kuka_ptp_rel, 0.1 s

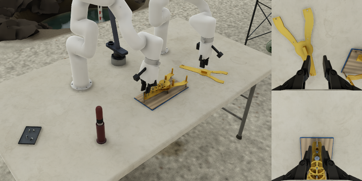R joints -76 -15 106 134 4 48 113, 433 -151 105, 1 -21 -98, -100 -5 0, 25. L joints -17 -2 22 142 0 36 15, 470 299 104, 6 1 -100, 18 -98 0, 33. Camera 1324 -1012 1020, -60 53 -60, 65 76 2

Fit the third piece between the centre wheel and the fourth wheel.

L: PTP_REL {A1 -0.81, A2 0.44, A3 -0.87, A4 0.01, A5 0.28, A6 0.73, A7 1.45}
